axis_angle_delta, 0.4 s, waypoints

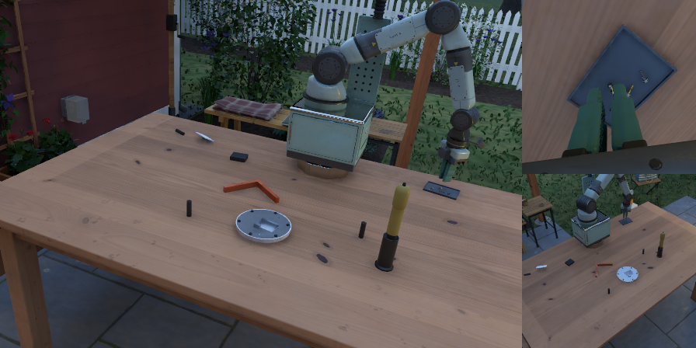R -49 421 53, -7 -3 -100, 79 62 -7, 12. Camera 1514 309 696, -84 -31 -44, -38 92 8

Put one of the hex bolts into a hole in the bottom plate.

position: -0.6 0.6 -3.9; rotation: -0.25 0.69 0.68 4.0
